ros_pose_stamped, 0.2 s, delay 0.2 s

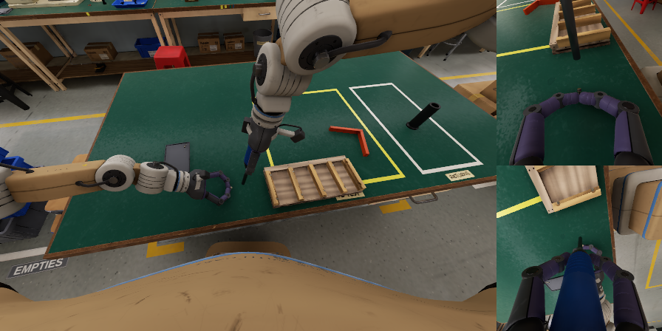R 342 -5 166, -2 19 -98, -98 17 5, 24, tips 0 -20 146, 0 21 146. L 335 60 14, 13 -81 -57, -99 -10 -9, 0, tips 0 7 129, 0 -6 130. Base. Head 0 57. Camera 98 2 527, 54 0 -84, 0 -100 0
right_pose: {position: {x: 0.3418, y: -0.0050, z: 0.1658}, orientation: {x: -0.640, y: 0.763, z: 0.077, w: 0.054}}
right_gripper: {position: 0.0241}
right_thumb: {thumb_x: 0.0000, thumb_y: -0.0196, thumb_z: 0.1459}
right_index: {index_x: 0.0000, index_y: 0.0210, index_z: 0.1465}
left_pose: {position: {x: 0.3347, y: 0.0600, z: 0.0143}, orientation: {x: 0.642, y: -0.611, z: 0.369, w: 0.279}}
left_gripper: {position: 0.0000}
left_thumb: {thumb_x: 0.0000, thumb_y: 0.0071, thumb_z: 0.1290}
left_index: {index_x: 0.0000, index_y: -0.0061, index_z: 0.1298}
base: {forward: 0.0000, left: 0.0000, turn_left: 0.000}
head: {pan: 0.001, tilt: 0.996}

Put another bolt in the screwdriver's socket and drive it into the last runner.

right_pose: {position: {x: 0.3417, y: -0.0049, z: 0.1667}, orientation: {x: -0.640, y: 0.763, z: 0.077, w: 0.053}}
right_gripper: {position: 0.0092}
right_thumb: {thumb_x: 0.0000, thumb_y: 0.0074, thumb_z: 0.1329}
right_index: {index_x: 0.0000, index_y: -0.0189, index_z: 0.1235}
left_pose: {position: {x: 0.3332, y: 0.0359, z: 0.0123}, orientation: {x: 0.614, y: -0.545, z: 0.446, w: 0.358}}
left_thumb: {thumb_x: 0.0000, thumb_y: 0.0047, thumb_z: 0.1276}
left_index: {index_x: 0.0000, index_y: -0.0022, index_z: 0.1277}
